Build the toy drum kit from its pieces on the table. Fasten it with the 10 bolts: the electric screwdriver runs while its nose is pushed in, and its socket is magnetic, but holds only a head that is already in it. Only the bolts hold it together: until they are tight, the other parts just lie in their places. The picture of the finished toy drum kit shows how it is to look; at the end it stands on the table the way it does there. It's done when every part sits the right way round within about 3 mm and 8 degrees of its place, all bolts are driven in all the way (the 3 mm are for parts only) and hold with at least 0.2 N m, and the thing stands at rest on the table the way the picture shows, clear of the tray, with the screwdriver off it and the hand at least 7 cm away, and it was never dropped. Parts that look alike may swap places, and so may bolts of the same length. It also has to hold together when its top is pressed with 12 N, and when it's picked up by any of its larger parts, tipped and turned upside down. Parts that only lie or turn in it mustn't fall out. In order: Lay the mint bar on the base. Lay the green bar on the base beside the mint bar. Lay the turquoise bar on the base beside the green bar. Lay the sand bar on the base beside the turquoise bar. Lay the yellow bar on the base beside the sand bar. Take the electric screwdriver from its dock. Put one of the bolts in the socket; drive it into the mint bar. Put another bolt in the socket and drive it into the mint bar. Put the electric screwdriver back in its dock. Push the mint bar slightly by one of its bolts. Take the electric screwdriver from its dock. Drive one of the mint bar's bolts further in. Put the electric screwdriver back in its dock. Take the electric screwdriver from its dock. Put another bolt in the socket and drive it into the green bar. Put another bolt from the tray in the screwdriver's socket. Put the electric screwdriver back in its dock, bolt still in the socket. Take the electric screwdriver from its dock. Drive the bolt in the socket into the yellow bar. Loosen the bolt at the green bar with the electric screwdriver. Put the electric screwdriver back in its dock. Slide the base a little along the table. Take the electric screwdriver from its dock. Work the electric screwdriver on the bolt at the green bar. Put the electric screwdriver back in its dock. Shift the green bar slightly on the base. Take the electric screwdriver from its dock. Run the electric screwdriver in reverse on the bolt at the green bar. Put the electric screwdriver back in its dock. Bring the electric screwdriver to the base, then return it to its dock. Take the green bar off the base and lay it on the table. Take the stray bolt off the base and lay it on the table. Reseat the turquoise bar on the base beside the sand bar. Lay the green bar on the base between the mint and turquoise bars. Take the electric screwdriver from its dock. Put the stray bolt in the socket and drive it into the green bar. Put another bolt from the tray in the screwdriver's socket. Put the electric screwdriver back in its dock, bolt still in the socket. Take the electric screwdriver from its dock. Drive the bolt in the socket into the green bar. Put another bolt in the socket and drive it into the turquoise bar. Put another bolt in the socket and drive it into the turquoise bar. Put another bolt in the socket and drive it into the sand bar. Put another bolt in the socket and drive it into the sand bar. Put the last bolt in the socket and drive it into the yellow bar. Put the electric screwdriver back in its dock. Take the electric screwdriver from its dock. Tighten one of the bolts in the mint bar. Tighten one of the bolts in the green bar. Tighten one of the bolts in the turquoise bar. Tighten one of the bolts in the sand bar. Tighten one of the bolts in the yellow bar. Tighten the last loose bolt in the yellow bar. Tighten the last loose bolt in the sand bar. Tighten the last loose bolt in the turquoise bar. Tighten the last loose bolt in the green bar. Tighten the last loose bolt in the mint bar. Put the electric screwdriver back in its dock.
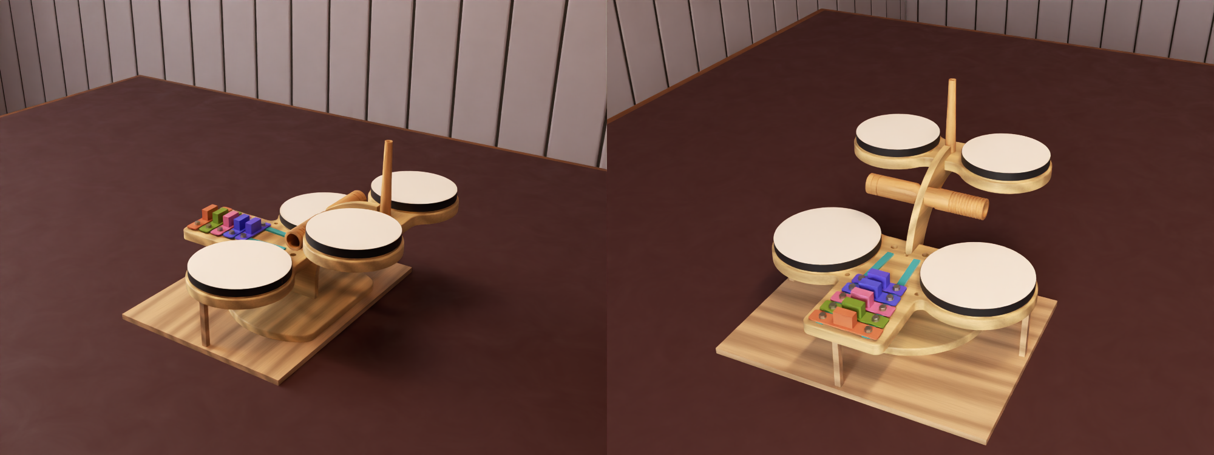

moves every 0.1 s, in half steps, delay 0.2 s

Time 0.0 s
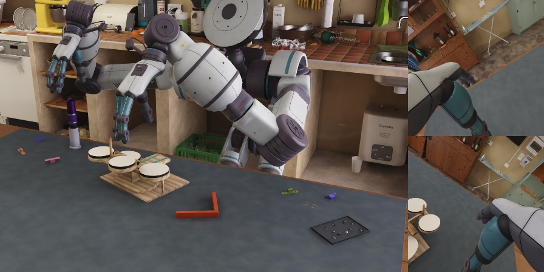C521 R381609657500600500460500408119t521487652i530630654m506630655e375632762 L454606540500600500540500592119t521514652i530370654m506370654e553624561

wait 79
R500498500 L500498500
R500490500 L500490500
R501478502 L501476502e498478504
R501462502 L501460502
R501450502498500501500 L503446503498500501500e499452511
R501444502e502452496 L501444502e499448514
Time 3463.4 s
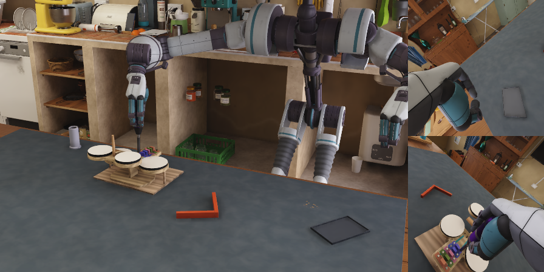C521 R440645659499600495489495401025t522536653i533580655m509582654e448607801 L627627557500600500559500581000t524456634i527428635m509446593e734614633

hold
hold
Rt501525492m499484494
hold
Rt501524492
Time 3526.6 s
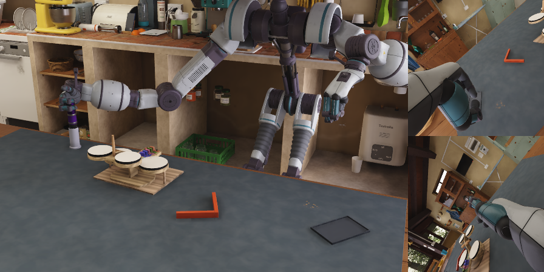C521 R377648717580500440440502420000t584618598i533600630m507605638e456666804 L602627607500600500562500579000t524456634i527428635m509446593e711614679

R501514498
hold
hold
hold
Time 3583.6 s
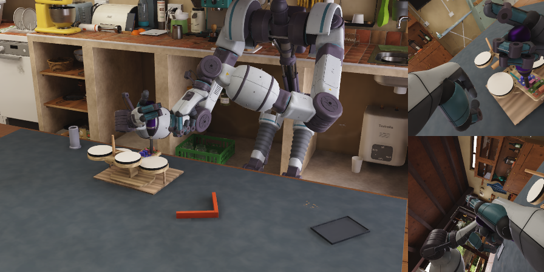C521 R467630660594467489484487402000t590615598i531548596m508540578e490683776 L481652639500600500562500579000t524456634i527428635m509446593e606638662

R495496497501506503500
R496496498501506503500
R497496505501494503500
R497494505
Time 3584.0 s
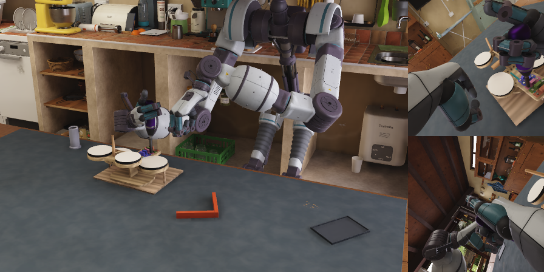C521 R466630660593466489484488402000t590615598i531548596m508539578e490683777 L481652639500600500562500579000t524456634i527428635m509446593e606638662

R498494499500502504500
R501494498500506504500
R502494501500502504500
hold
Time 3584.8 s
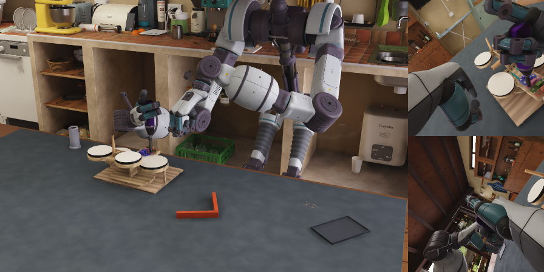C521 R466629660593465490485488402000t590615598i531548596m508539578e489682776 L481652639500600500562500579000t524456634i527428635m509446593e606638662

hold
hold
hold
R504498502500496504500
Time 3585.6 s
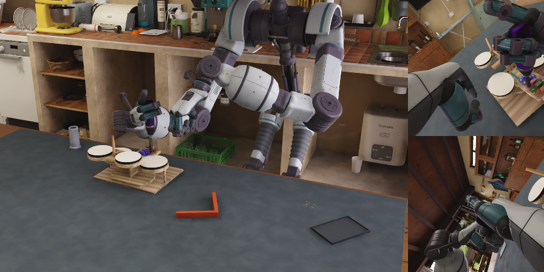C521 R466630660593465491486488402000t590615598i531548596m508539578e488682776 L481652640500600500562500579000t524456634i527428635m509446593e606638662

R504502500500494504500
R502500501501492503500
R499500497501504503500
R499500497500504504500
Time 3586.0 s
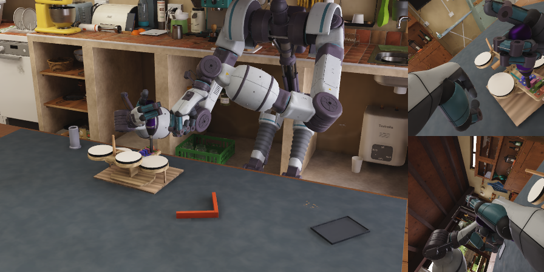C521 R466630660593465491486488402000t590615598i531548596m508539578e489682776 L481652639500600500562500579000t524456634i527428635m509446593e606638662

R498498499500494504500
R496496498
R496498494501504503500
R500498496
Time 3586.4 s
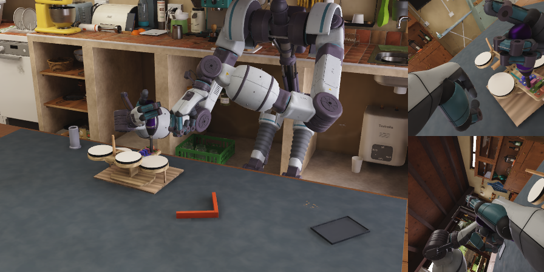C521 R466629660593465491486488402000t590615598i531548596m508539578e489682776 L481652639500600500562500579000t524456634i527428635m509446593e606638662

R502496501500500504500
hold
R500494500500496504500
hold
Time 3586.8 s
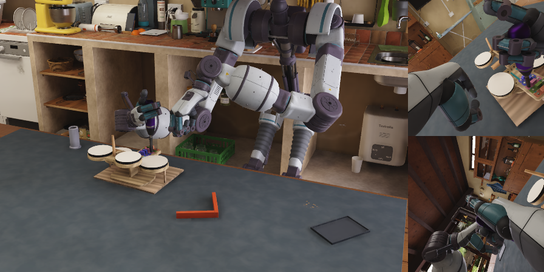C521 R466629660593465490485488402000t590615598i531548596m508539578e489683776 L481652639500600500562500579000t524456634i527428635m509446593e606638662

hold
hold
hold
hold
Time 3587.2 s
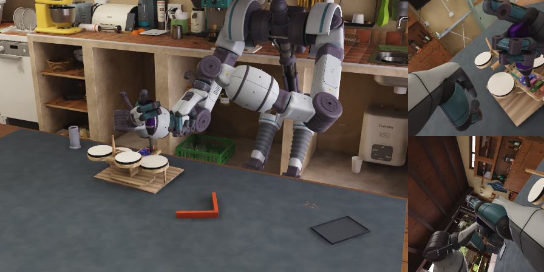C521 R466629660593465490485489402000t590615598i531548596m508539578e489682776 L481652639500600500562500579000t524456634i527428635m509446593e606638662

hold
R503500504499498506500
R504504506499492506500
R505506504499494506500
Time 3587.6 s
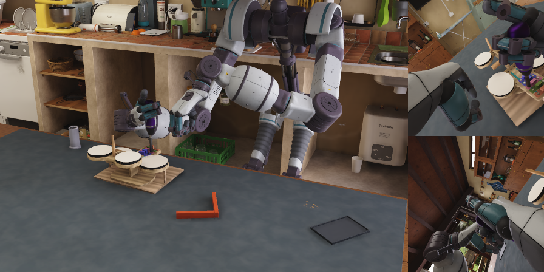C521 R466629660593465491486488402000t590615598i531548596m508539578e489682776 L481652639500600500562500579000t524456634i527428635m509446593e606638662

R503504499500508504500
R500502496500512504500
R497500501500496504500
R495498502501488503500
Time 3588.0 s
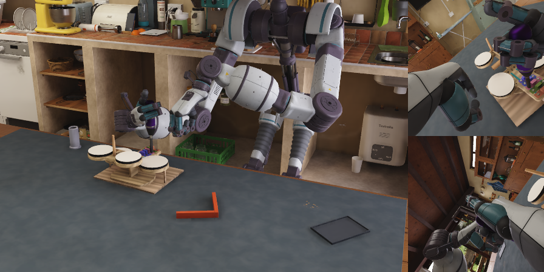C521 R467630660593466488483487402000t590615598i531548596m508539578e490683777 L481652640500600500562500579000t524456634i527428635m509446593e606638662

R496496494501502503500
R498498490500510504500
R501498498500496504500
R501498503500488504500
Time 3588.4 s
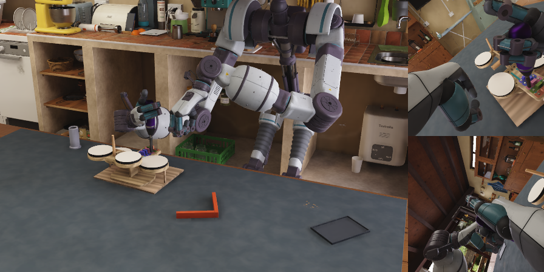C521 R466630660593465488483488402000t590615598i531548596m508539578e490683777 L481652639500600500562500579000t524456634i527428635m509446593e606638662

R504498495500502504500
R505498494500512504500
R503496499500502504500
R499492502498492504500
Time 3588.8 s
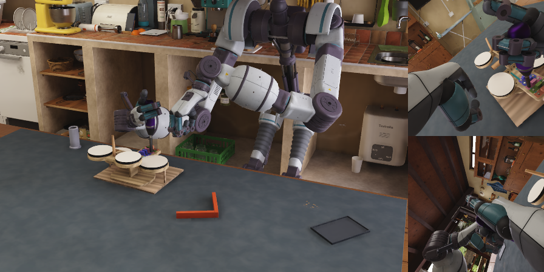C521 R466630659593465487482488402000t590615598i531548596m508539577e490683777 L481652640500600500562500579000t524456634i527428635m509446593e606638662

hold
hold
hold
hold
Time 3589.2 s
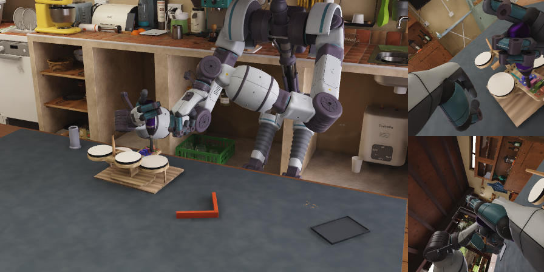C521 R466629660593464490485488402000t590615598i531548596m508539577e489683776 L481652639500600500562500579000t524456634i527428635m509446593e606638662

hold
hold
hold
R501498503499496506500
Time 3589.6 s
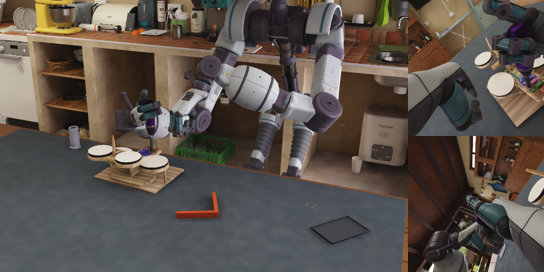C521 R466629660593464490485488402000t590615598i531548596m508539577e489683776 L481652639500600500562500579000t524456634i527428635m509446593e606638662

R503504508499488506500
R501506507499492506500
R498504495499512506500
R496502489500516504500
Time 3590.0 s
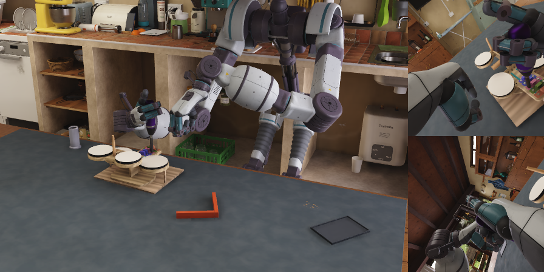C521 R466630661594465494489488401000t590615598i531548596m508539577e488682776 L481652639500600500562500579000t524456634i527428635m509446593e606638662

R498502499501494503500
hold
R500500496500504504500e496502509
R503500495500512504500
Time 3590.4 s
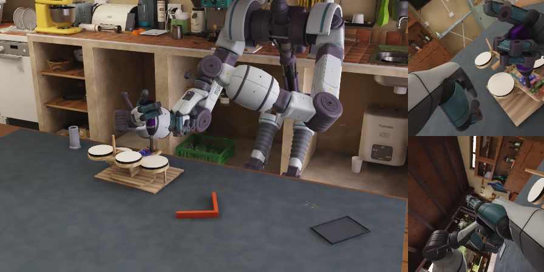C521 R466629660593465493488488402000t590615598i531548596m508539577e489682776 L481652640500600500562500579000t524456634i527428635m509446593e606638662

R503500504500492504500
R499498506
R499498497500504504500
R499498493500516504500
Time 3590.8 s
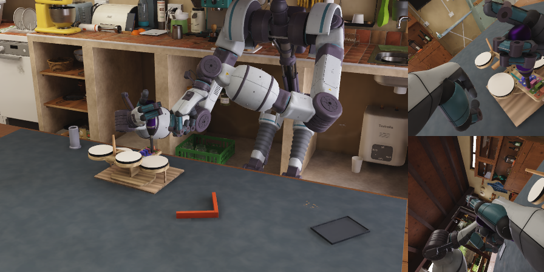C521 R467630661593465493488488402000t590615598i531548596m508539577e488682776 L481652639500600500562500579000t524456634i527428635m509446593e606638662

R499494497500504504500
R498492499500492504500
R500492500500492504500
hold
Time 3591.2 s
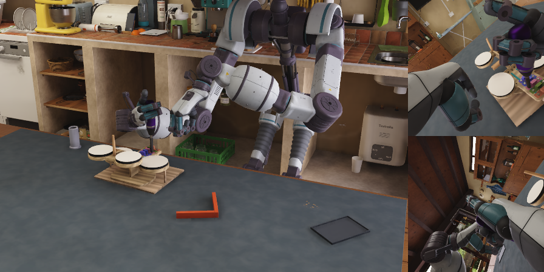C521 R466629660593465489484488402000t590615598i531548596m508539577e489683777 L481652639500600500562500579000t524456634i527428635m509446593e606638662

hold
hold
hold
hold
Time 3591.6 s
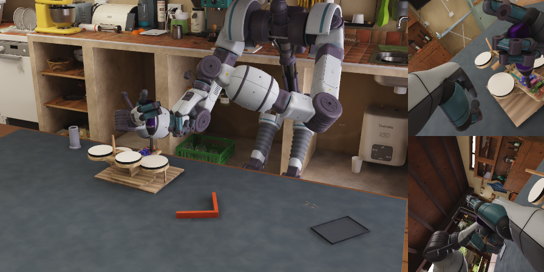C521 R466629660593464490485488402000t590615598i531548596m508539577e489683777 L481652639500600500562500579000t524456634i527428635m509446593e606638662

hold
R500498504499494506500
R498504508499486506500
R498506504499492506500
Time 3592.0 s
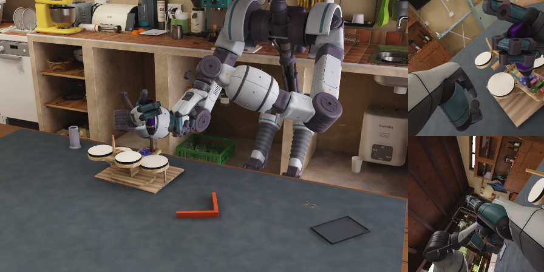C521 R466629660593465491486488402000t590615598i531548596m508539577e488682777 L481652639500600500562500579000t524456634i527428635m509446593e606638662

R501506489500516504500
R501504487500520504500
R504504500500492504500
R501498507498482504500
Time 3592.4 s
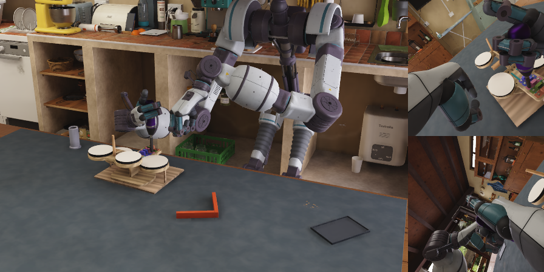C521 R467630659593465486481488402000t590615598i531548596m508539577e490684778 L481652640500600500562500579000t524456634i527428635m509446593e606638662

R498498499498506504500
R499498497
R498496508498490504500
R493496510498482504500
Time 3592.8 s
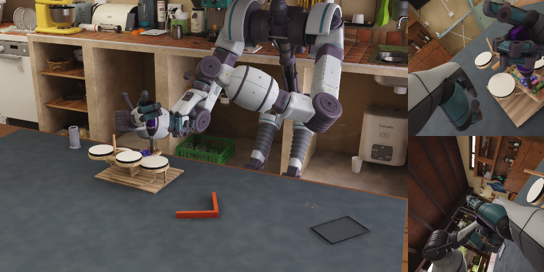C521 R467630660593466487482488402000t590615598i531548596m508539577e490684778 L481652639500600500562500579000t524456634i527428635m509446593e606638662

R491498496500508504500
R495500491500522504500
R504496500501506503500
R505494504499490502500
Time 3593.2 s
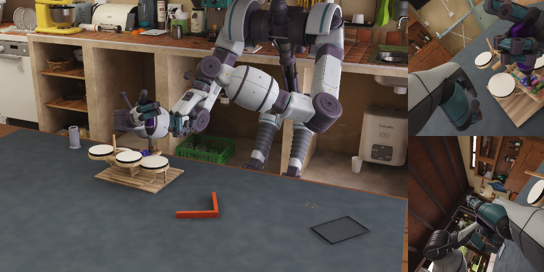C521 R466630659593466486481488403000t590615598i531548596m508539577e489683778 L481652639500600500562500579000t524456634i527428635m509446593e606638662

R501494503
hold
hold
hold
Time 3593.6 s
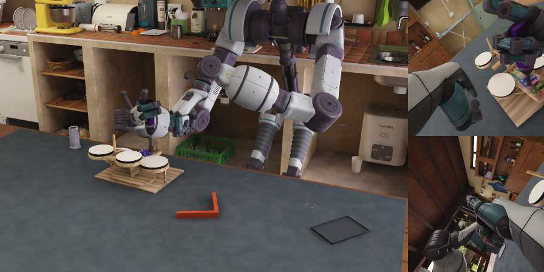C521 R466629660594466491485487402000t590615598i531547596m508539577e488682777 L481652639500600500562500579000t524456634i527428635m509446593e606638662

hold
R500500500502500501500
hold
R502498501
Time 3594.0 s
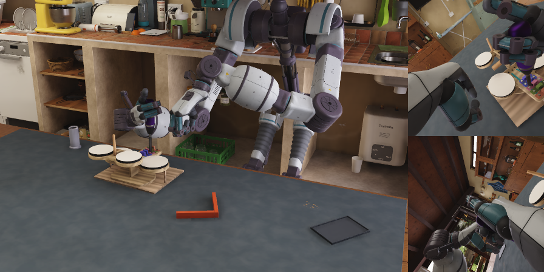C521 R466629660594466490485488402000t590615598i531547596m508539577e488682777 L481652639500600500562500579000t524456634i527428635m509446593e606638662

hold
hold
R500494500
R499490497499500502500
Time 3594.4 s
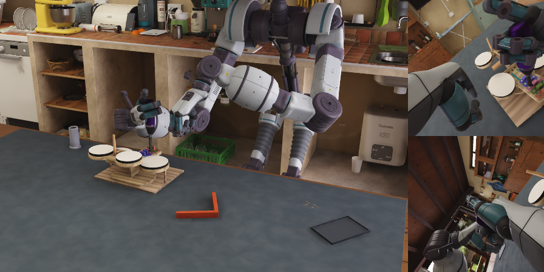C521 R466629660594466490485488402000t590615598i531547596m508539577e488682777 L481652639500600500562500579000t524456634i527428635m509446593e606638662

R494486493497500501500
R492484489
R490486489498500499500
R489490490498500499500
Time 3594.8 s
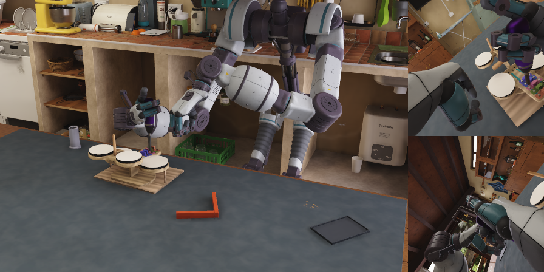C521 R465627659593465491485487402000t590615598i531547596m508539577e487681775 L481652639500600500562500579000t524456634i527428635m509446593e606638662

R494496495498500499500
hold
hold
hold
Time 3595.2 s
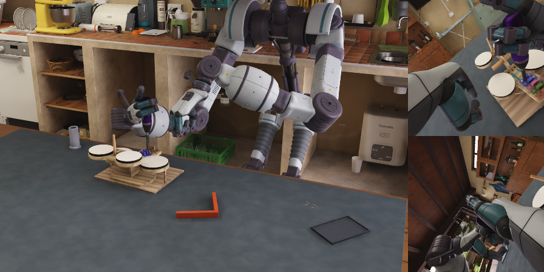C521 R464625658593464491485486402000t590615598i531547596m508539577e487680773 L481652639500600500562500579000t524456634i527428635m509446593e606638662

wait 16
R500500500
R502504501
R504510502
R504514502
